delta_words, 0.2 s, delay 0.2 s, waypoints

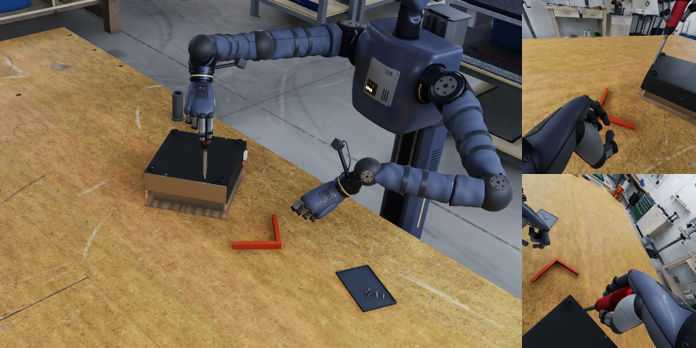R -90 883 1522, -1 100 8, 5 8 -100, 22, tips 15 29 124, 23 65 125, 6 66 124, -10 43 56, -22 41 51. L 180 1054 1456, -31 78 54, 78 -11 61, 2, tips 17 -34 107, 18 -60 108, 7 -44 74, -10 -41 66, -21 -39 59. Base. Camera 1152, 4 55 84, 100 -6 0

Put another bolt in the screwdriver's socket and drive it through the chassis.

R up 1 close 14t501517495i500492497m500494497r500500500l501499502 L right 12 down 7 near 22 tipnear 5 cw 6 tipright 6t500501500i500500500m500500500r500500500l500500500 B500500500
